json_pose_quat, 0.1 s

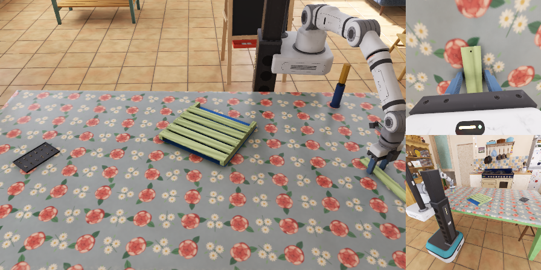R 229 -703 772, -1 0 -100, 89 45 -1, 52. Base. Camera -348 -1639 1672, -7 77 -64, 100 9 0
{"arm": {"position": [0.229, -0.703, 0.772], "rotation": [0.002, -0.525, -0.851, 0.003], "gripper": 0.052}, "base": [0.000, 0.000, 0.000]}

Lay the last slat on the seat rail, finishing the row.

{"arm": {"position": [0.229, -0.703, 0.773], "rotation": [0.003, -0.526, -0.851, 0.004], "gripper": 0.024}}
